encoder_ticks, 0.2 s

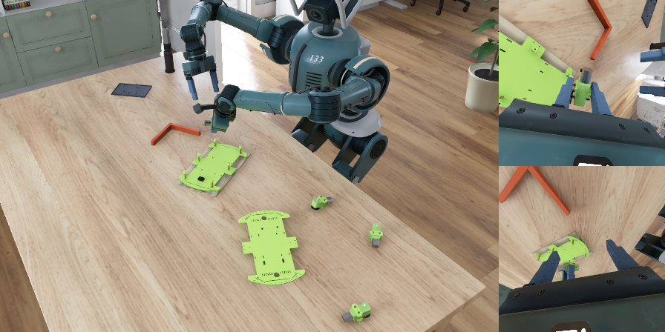R joints 116 59 -105 112 -62 76 128, 410 -185 166, 0 36 -93, -98 -20 -7, 88. L joints 106 24 -108 95 -54 47 24, 455 -50 121, -4 -60 -80, -52 -67 53, 32. Torso joints 255. Base. Camera 1120 1169 1017, -44 -66 -61, -83 55 0
3367,2718,859,3326,1348,2913,3507,88,3256,2321,820,3126,1437,2578,2322,32,255,0,0,2048

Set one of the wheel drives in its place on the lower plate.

3406,2699,842,3352,1287,3009,3490,88,3239,2321,843,3087,1408,2667,2107,0,254,0,0,2048
